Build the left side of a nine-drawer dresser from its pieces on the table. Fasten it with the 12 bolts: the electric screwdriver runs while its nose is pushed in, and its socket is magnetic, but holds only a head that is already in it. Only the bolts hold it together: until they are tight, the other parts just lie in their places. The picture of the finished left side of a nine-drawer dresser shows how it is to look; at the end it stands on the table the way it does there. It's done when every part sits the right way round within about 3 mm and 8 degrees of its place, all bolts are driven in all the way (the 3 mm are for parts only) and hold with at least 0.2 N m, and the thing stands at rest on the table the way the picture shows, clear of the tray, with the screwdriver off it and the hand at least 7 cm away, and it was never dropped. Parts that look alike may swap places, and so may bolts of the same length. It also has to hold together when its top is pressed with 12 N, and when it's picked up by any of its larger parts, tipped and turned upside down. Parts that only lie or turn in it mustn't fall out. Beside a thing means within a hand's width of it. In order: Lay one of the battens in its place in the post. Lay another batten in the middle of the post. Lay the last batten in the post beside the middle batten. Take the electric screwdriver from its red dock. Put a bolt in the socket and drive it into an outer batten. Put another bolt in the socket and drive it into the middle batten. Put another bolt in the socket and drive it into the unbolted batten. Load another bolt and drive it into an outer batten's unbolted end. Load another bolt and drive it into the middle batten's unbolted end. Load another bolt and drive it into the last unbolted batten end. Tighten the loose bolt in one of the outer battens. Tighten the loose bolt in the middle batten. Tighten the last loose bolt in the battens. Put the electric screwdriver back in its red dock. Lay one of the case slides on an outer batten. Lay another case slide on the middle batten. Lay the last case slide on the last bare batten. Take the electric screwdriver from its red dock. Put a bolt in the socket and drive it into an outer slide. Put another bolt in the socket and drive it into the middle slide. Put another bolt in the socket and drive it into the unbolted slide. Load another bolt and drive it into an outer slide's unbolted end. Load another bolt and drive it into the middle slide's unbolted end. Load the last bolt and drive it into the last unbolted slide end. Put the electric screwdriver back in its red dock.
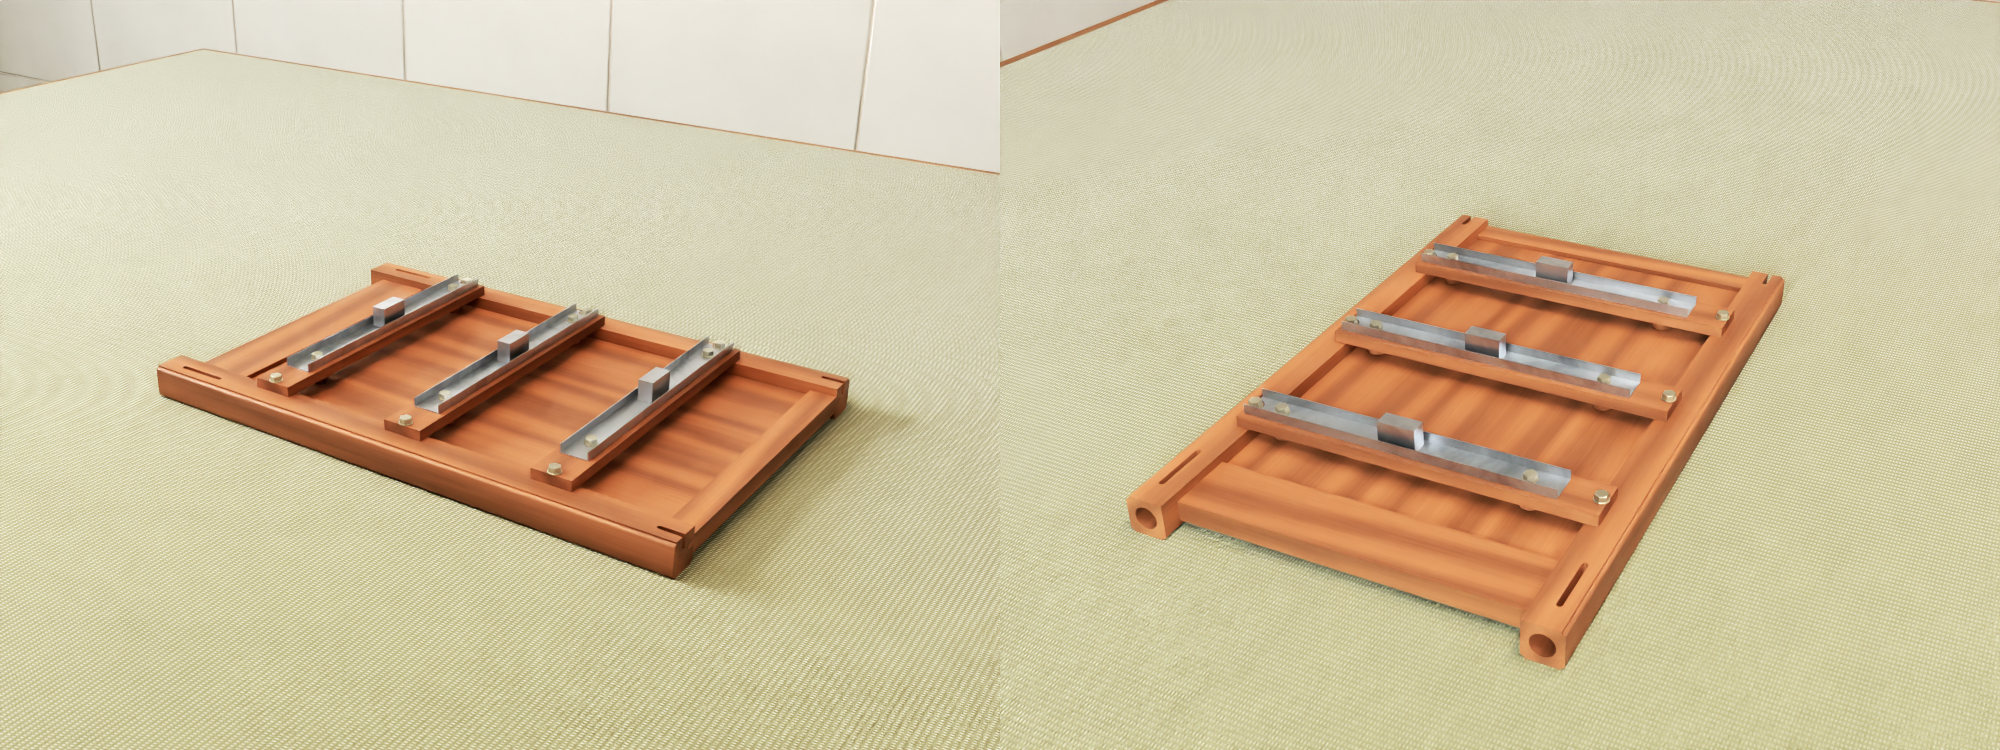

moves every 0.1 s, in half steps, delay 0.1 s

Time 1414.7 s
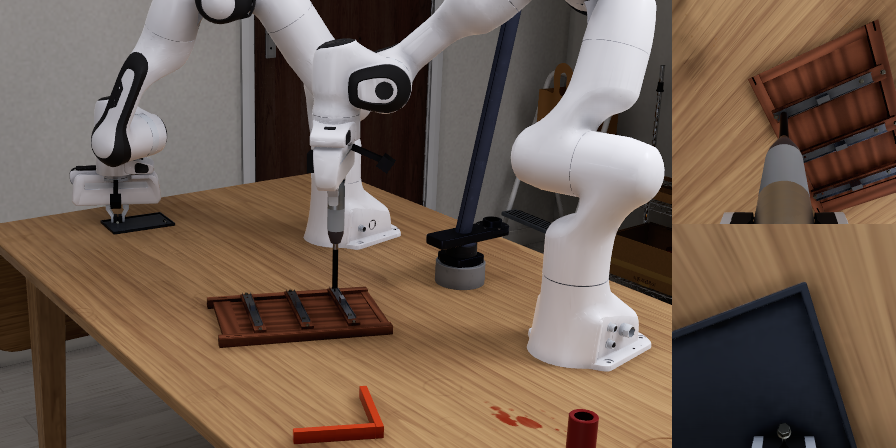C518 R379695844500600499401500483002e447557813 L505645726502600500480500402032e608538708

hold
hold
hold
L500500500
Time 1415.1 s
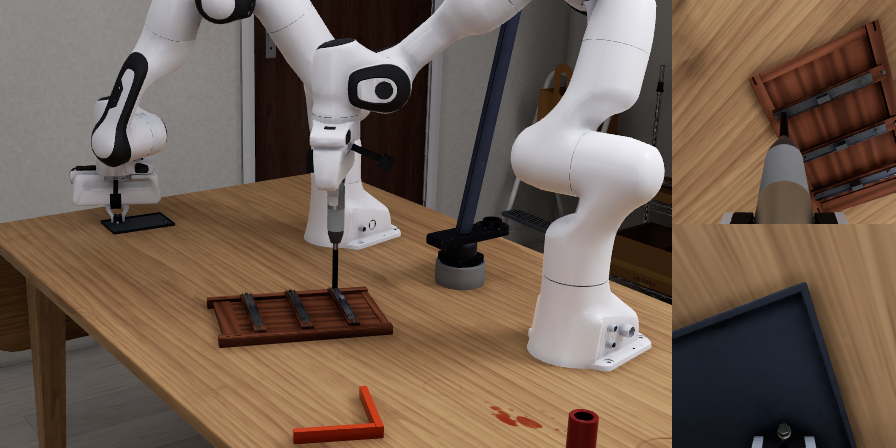C518 R379695844500600499401500484002e447557813 L505645726502600500480500402032e608538708

L500502500
hold
hold
hold
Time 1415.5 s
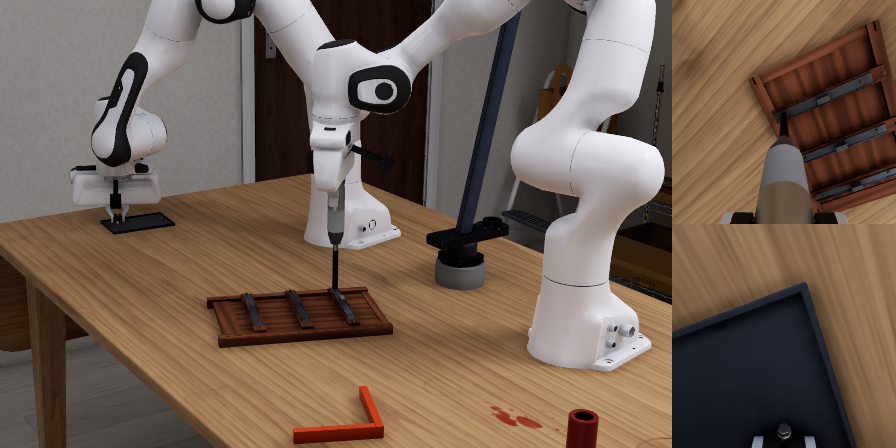C518 R379695844500600499401500483002e447557813 L505645726502600500480500402032e608538708

hold
hold
hold
hold
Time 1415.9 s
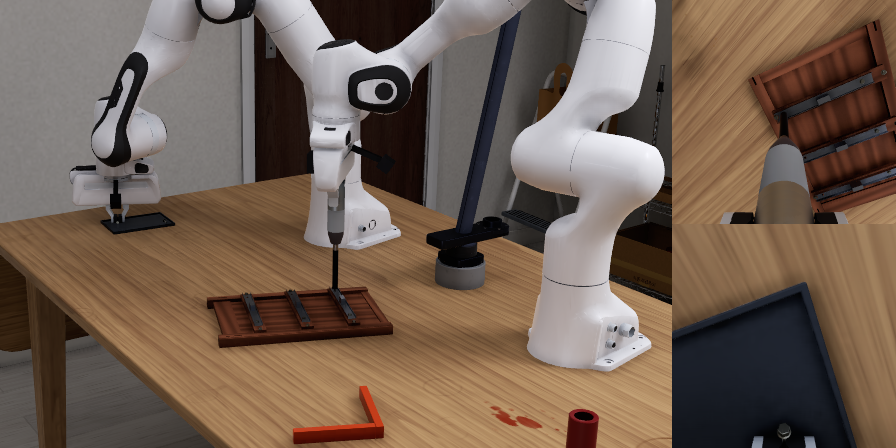C518 R379695844500600499401500484002e447557813 L505645726502600500480500402032e607538708

hold
hold
hold
hold
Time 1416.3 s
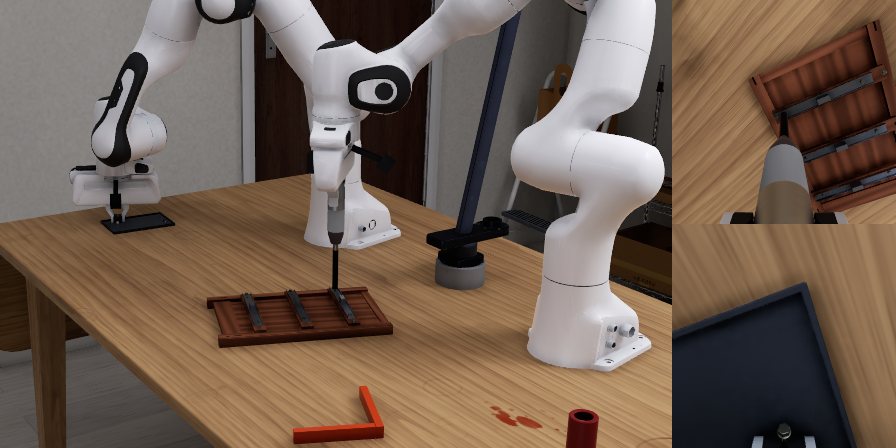C518 R379695844500600499401500483002e447557813 L505645726502600500480500402032e608538708

hold
hold
L500496500
hold
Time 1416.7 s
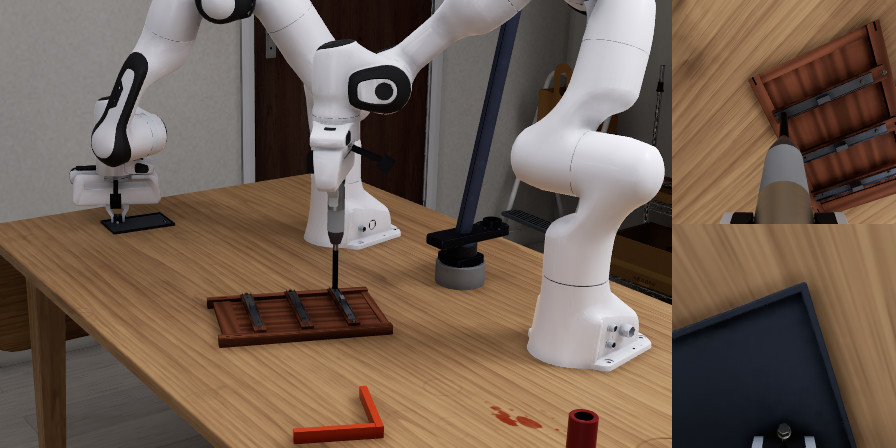C518 R379695844500600499401500484002e447557813 L505645726502600500480500402032e608538708

hold
hold
hold
L501498498
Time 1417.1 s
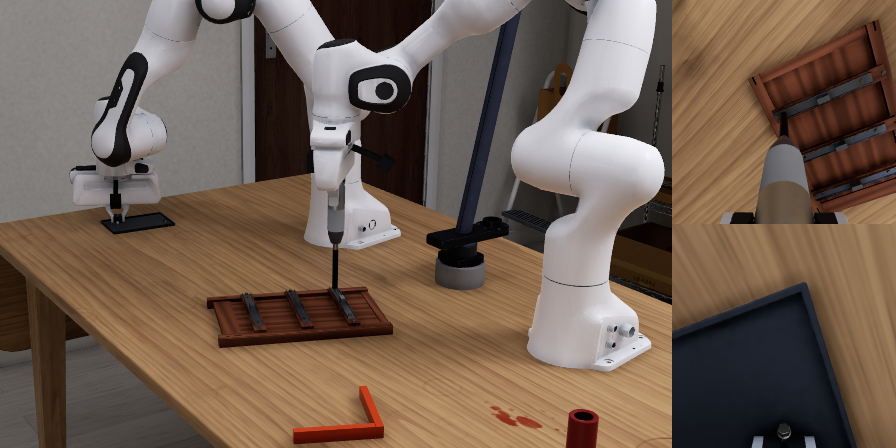C518 R379695844500600499401500484002e447557813 L505645726502600500480500402032e608538708

hold
L500500500
hold
L499502502
